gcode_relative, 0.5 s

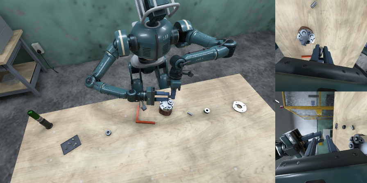R 444 -20 219, 28 96 0, 22 -6 -97, 32. L 451 13 224, 33 -9 -94, 90 -26 34, 15. Base. Camera 875 -250 907, -59 8 -80, 21 98 -5

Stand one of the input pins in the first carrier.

T1 G91 G1 X1.2 Y5.4 Z0.0 A0.0 B0.0 C0.0 S0.5
T2 G91 G1 X0.0 Y0.0 Z0.0 A0.0 B0.0 C0.0 S0.0
